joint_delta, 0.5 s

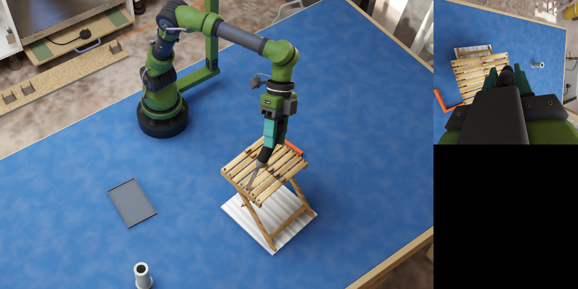R joints -3 13 24 80 -67 91 -10, 470 66 354, 44 -39 -80, 13 -86 49, 34. Camera 1139 -574 1605, -48 33 -81, 57 82 0

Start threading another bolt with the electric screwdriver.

R574475493454630500405467
